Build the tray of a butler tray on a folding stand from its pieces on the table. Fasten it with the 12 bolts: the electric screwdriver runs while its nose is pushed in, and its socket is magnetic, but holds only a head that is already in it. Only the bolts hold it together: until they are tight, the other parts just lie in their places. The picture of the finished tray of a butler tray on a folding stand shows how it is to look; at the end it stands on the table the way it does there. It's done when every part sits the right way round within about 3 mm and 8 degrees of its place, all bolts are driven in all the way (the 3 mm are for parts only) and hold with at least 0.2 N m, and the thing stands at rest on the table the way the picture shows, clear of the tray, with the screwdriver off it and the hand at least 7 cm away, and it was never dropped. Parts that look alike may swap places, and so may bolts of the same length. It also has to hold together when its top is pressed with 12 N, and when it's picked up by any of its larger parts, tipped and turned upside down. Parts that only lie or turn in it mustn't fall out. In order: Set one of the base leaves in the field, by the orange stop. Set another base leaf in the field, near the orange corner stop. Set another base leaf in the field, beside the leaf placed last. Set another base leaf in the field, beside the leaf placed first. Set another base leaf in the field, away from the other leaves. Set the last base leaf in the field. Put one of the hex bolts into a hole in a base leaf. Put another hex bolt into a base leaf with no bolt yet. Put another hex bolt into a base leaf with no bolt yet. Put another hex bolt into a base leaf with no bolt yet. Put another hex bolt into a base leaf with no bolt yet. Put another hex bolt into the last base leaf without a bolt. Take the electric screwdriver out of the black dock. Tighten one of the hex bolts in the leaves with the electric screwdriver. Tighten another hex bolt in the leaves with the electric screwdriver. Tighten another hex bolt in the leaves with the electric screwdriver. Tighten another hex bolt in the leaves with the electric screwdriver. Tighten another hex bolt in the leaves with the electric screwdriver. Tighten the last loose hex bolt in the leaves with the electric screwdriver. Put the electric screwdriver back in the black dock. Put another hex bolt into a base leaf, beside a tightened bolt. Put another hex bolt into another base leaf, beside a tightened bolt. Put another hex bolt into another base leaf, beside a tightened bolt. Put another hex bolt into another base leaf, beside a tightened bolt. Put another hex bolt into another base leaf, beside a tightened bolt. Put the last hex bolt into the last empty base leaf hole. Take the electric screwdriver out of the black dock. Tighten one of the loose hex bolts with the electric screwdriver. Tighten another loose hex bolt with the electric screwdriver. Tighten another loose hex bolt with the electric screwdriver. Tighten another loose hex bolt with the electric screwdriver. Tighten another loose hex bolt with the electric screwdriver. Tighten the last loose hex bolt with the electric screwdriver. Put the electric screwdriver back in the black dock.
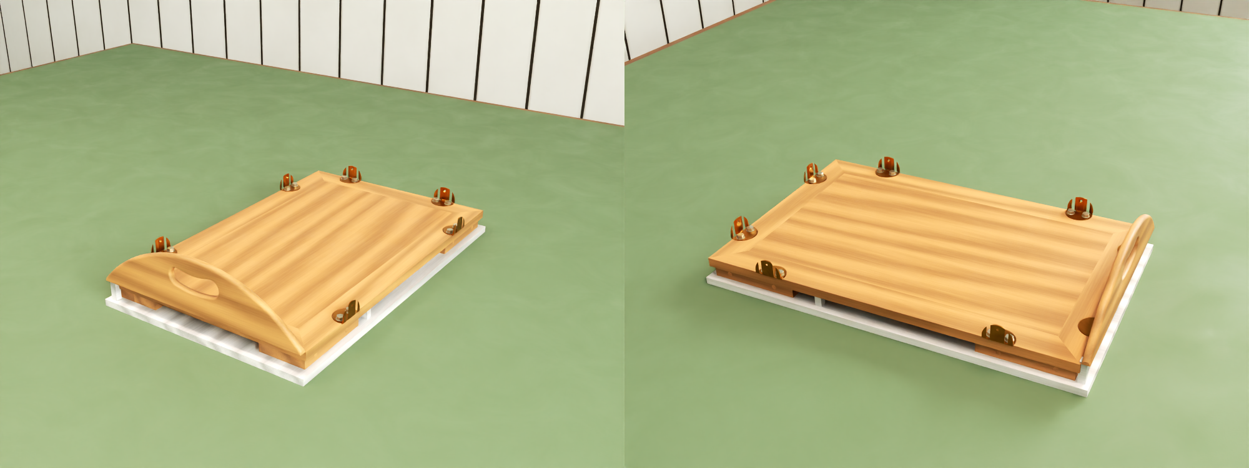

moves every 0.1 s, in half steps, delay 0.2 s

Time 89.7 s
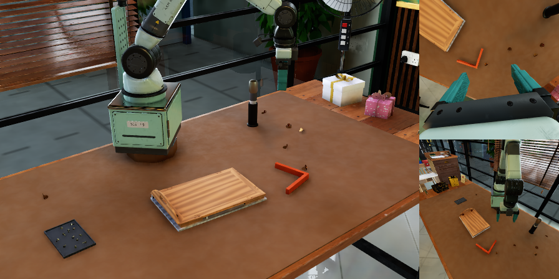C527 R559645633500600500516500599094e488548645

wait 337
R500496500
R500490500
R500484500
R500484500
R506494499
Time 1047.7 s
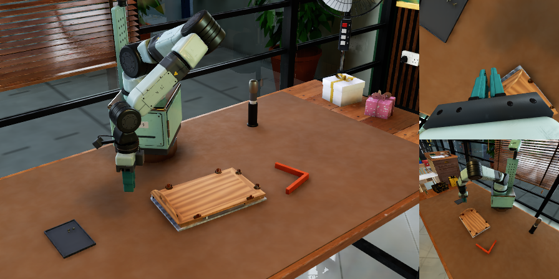C527 R436694550496600501510500599012e494588589

R448506480500560497500e468530462
R445508478500560497500
R443508477498562499500
R438508473498562499500
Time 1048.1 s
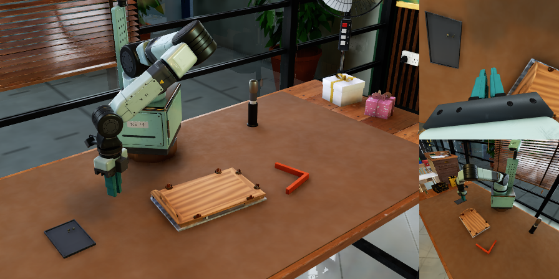C527 R425695546498600502552499585012e488594581

R435512471498560499500
R434518465498554499500
R435526461497550500500
R437530460497542500500
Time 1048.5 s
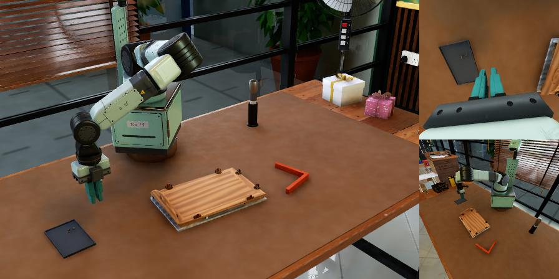C527 R410698539500600502586499551012e475602571

R442532464497534500500
R446532469498524499500
R451534472498516499500
R466534483
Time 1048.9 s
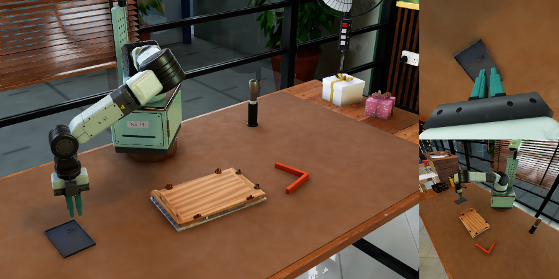C527 R399704532500600501596500529012e465609566

R486532492
R497526498
R499518502
hold
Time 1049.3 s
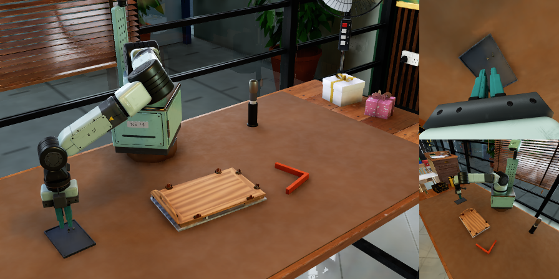C527 R393711529501600500597499524012e457615563

hold
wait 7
R502502501
R502506504
R501508506
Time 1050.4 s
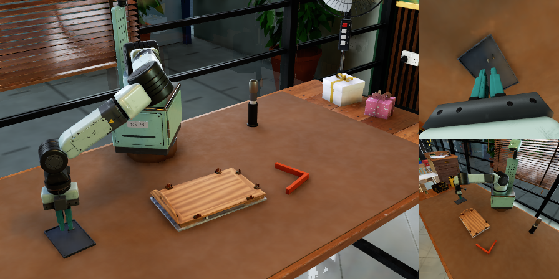C527 R393712529500600500597500524012e457616563

R498508506
R498510506
R500510507
R501510506
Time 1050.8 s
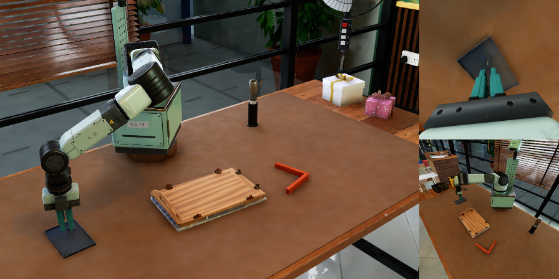C527 R393714530500600500597500524012e457617563

R501510506
R499510504
R499512504
R500512503
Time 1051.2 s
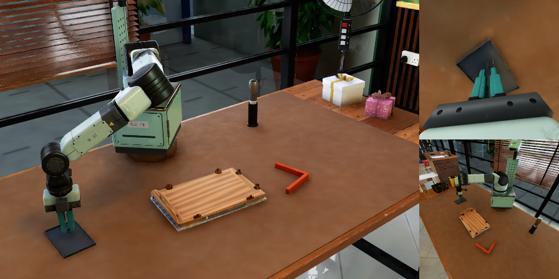C527 R393716531500600500597500524012e457618563

R499512502
R500508500e503512500
R500506500
R500504500
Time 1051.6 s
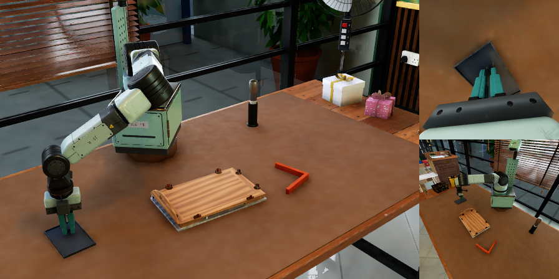C527 R393718532500600500597499524012e457619563

R500504500
hold
hold
R500500500
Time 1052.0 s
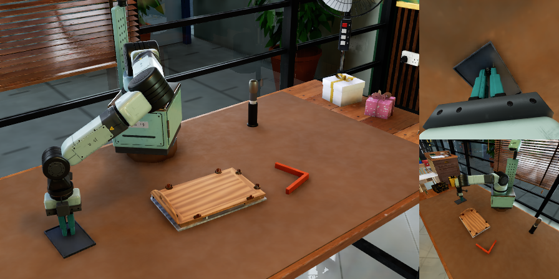C527 R393719532500600500597499524012e457621563

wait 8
R498500499
hold
hold
hold
hold
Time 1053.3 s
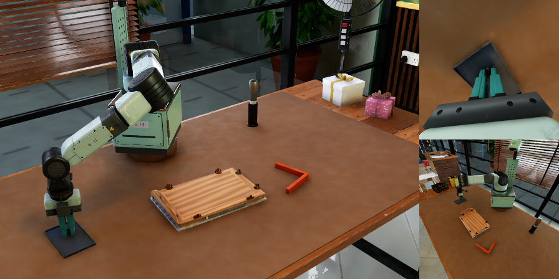C527 R392719532500600500597500524012e457621563

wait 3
R500500500500500500495
hold
hold
R500500500500500500497
hold
hold
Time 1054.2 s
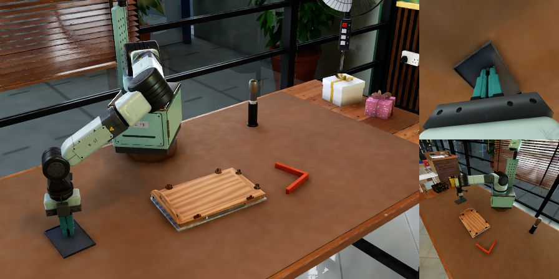C527 R392719532500600500597500524007e457621563

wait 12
R500496500
R498492499
R500486500
R502480501
R514468505500498500500
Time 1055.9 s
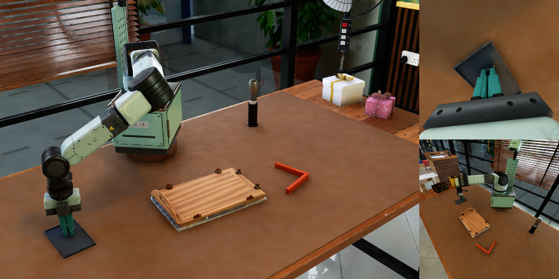C527 R392719532500600500597500524006e457620563

R527456510
R547442514500494500500
R564430521500488500500
R577432526500482500500
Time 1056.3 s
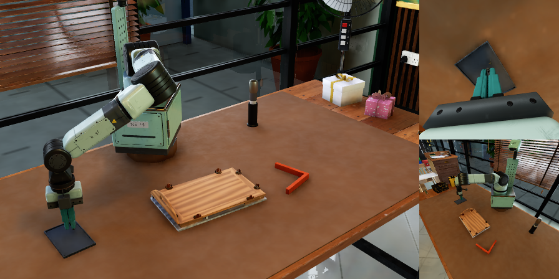C527 R395712533500600500597500525006e460615564

R585442529502480501500
R593456532502474501500e583456549
R596474534501470498500
R602488533501468498500
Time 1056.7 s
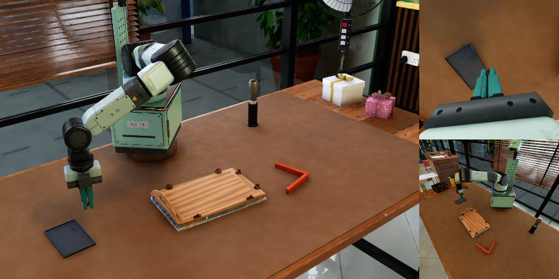C527 R413697539500600500593500538006e480600574

R606494531500466500500
R608496531502464501500
R610496532500460500500e569480569
R604498530500460500500
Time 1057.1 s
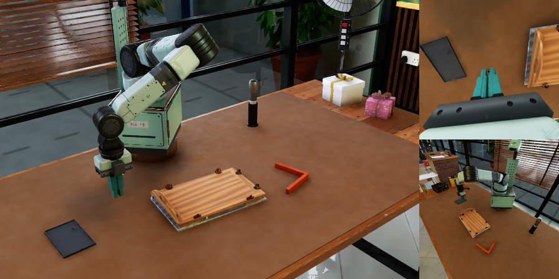C527 R431695545500600500583500556006e491595583

R604500530501462498500
R606500531503462500500
R606500531500462500500
R606500531500462500500e544490576
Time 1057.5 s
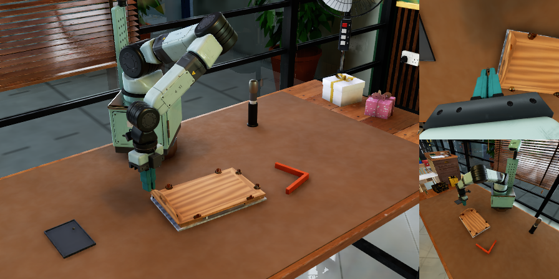C527 R454694551500600500564500577006e504591598

R606500534501464498500
R609500536501468498500
R603504534500472500500
R603520532500474500500
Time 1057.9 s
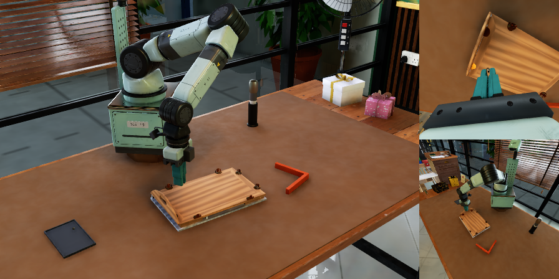C527 R476694558500600500540500592006e514588614

R595536529500478500500
R582550526500484500500e529538535
R562554520500490500500
R546550515501494498500
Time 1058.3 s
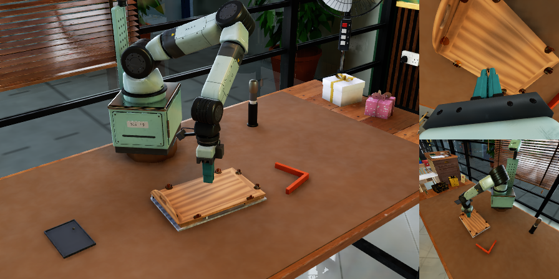C527 R498698565500600500522500598006e520590626

R530538509500496497500
R515528503
R506524502
R500518500500500500500
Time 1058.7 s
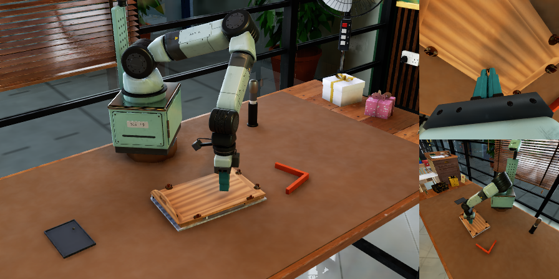C527 R508708568500600501517499599006e523597629

R500514500
R501510498
R501506498
R500504500
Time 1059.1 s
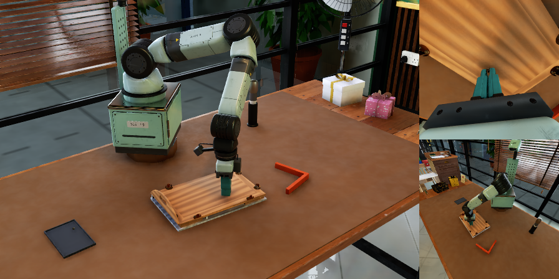C527 R509712569500600500516500599006e524600628

R500504500
hold
R500502500
hold
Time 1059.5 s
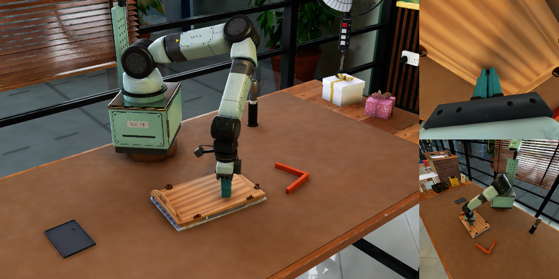C527 R509714569500600500516500599006e524601628

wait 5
R500502500
hold
R500504500
R500504500
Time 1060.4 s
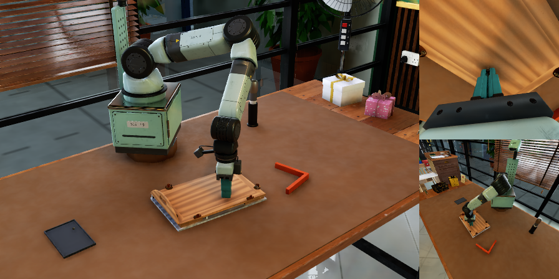C527 R509714569500600500516500599006e524601628

R500504500
R500504500
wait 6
Re490482483
hold
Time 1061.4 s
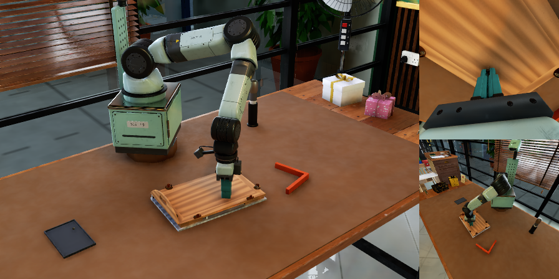C527 R509714569500600500516500599006e524601628

hold
R500502500
R500502500500500500505
hold
hold
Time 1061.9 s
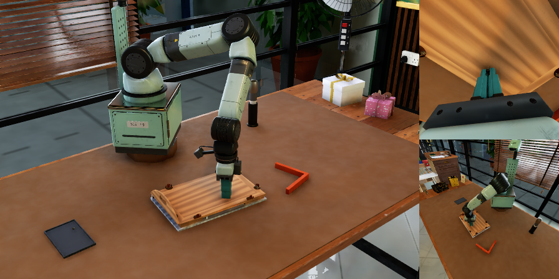C527 R509714568500600500516500599006e523599626

hold
hold
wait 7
R500496500
R500492500
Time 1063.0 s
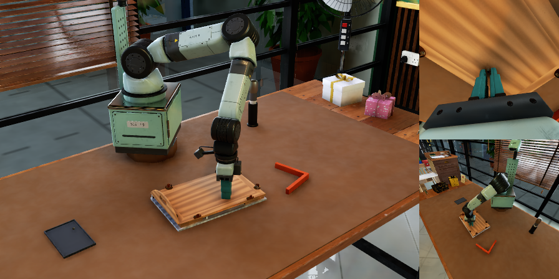C527 R509715568500600500516500599011e523599626

R500486500
R500482500500500497500
R500480500499500492500
R500480500497500483500
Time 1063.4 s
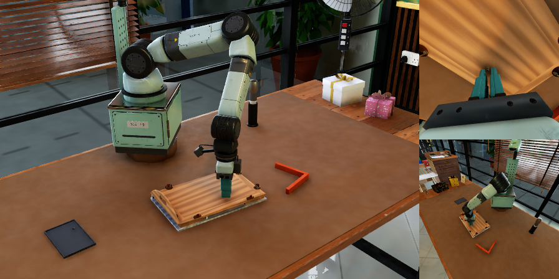C527 R509713568500600500516500599011e523598626

R499482502496500475500
R500484500495500469500
R501484498496500465500
R503484500495500462500
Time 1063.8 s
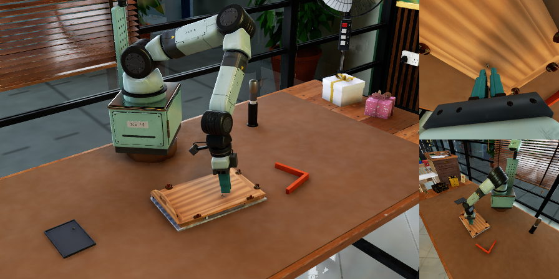C527 R509709569514599498516500599011e519591623

R502486501493500461500
R501486498493500461500e480504459
R501486498493500461500
R501486498493500461500
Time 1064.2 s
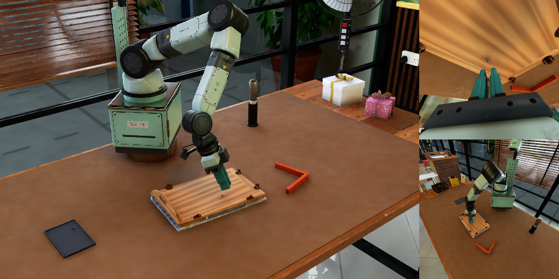C527 R509705569540591494516500599011e513586614

R503486500493500461500
R503486500493500461500
R501484498495500462500
R502484501496498468500
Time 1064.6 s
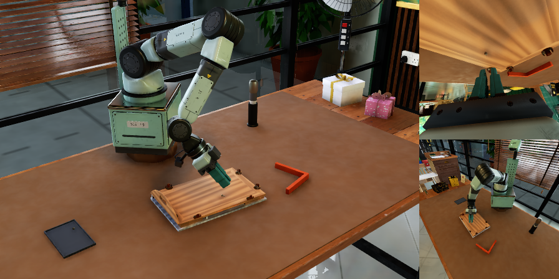C527 R510702568564576490516500599011e508589605

R502488501497498473500e483526466
R502494501497500480500
R503502500498500489500
R500510500
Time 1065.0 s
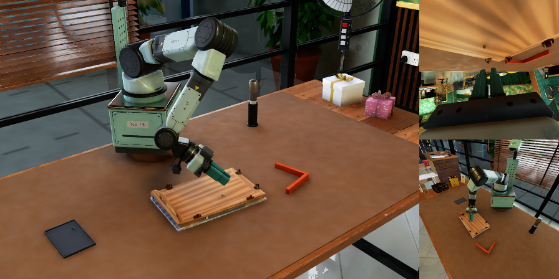C527 R510700568579560488516500599011e503594595

R500508500
R500504500
hold
hold
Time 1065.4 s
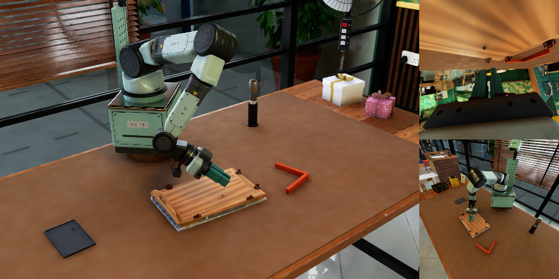C527 R510701568581558487516500599011e503597592

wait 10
R499504502
R497510500
R496512502
R496510502
R497510500
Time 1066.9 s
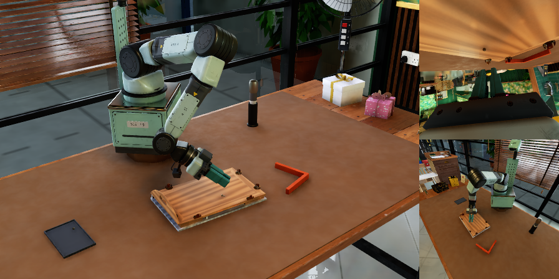C527 R510702568581558487516500599011e503599592

R497512500
R496512499
R496512499
R497510500
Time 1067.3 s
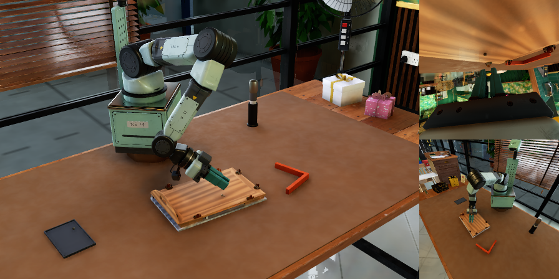C527 R509704569581558488516499599011e503601591

R497510500
R496512499500502500500
R496512502
R496512502
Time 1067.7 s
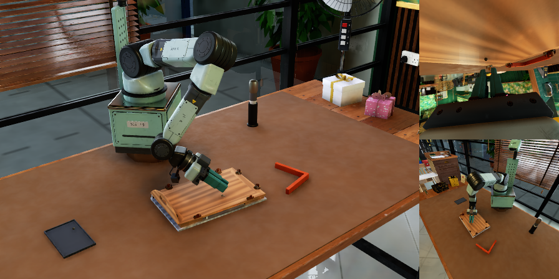C527 R509706569581558487516500599011e502603590

R497512500
R497510500
R499510502
R500508500
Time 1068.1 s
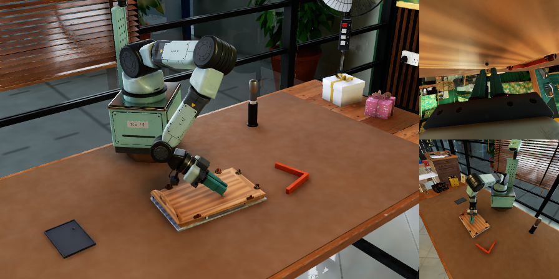C527 R508709569581558487516500599011e502606589

R500506500
R498504499
hold
R501502498
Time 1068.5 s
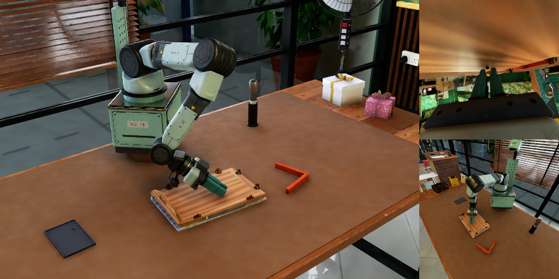C527 R508711569581558487516499599011e502607588

R501502498
hold
hold
hold
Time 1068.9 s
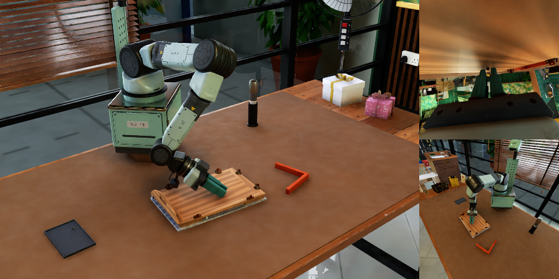C527 R508711569581558487516500599011e502608588

hold
hold
hold
hold
hold
hold
hold
hold
R502502501
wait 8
R500500500500500500495
hold
R500500500500500500496
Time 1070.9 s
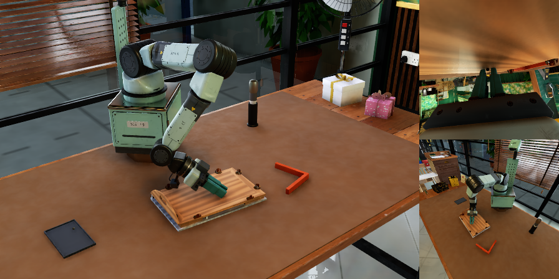C527 R508711569581558487516500599011e502608588

R500500500500500500497
hold
hold
hold
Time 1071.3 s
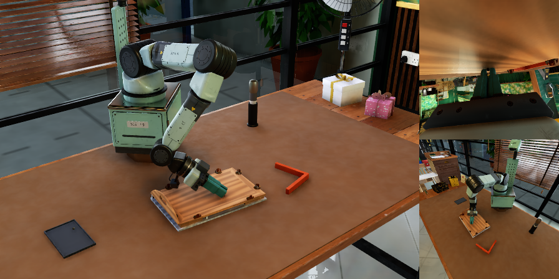C527 R508711569581558487516500599007e502608588

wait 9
R501496498
R501490498
R500482500
R499480504502502501500
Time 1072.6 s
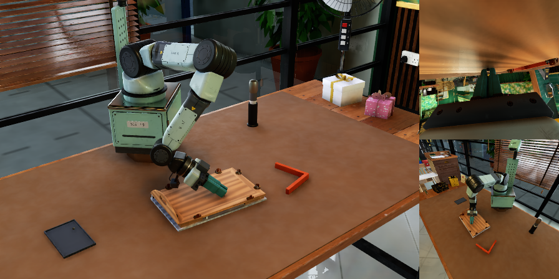C527 R508711569581558487516500599006e502608588

R501482516501506506500e515474523
R501488526502510514500
R501494533505516521500
R499496536507520525500
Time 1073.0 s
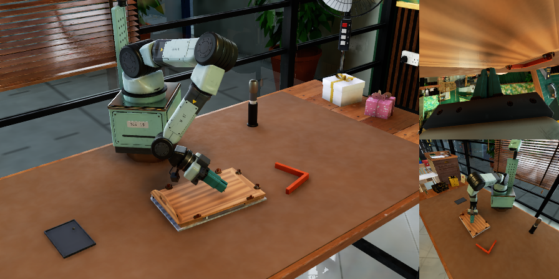C527 R508707571578560485519500598006e503603590

R499500536507522527500
R498500533509524529500
R499502529512524528500
R499502526512524528500
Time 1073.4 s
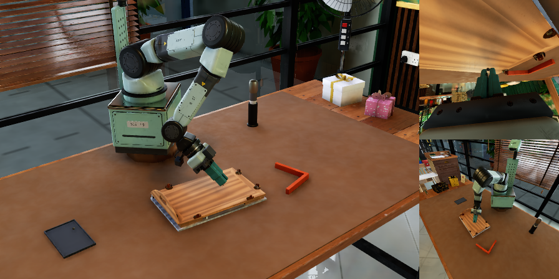C527 R508707578563574478533500594006e509594602

R501500526513524529500
R501498526515524528500
R500498524516524526500
R498500523517524527500
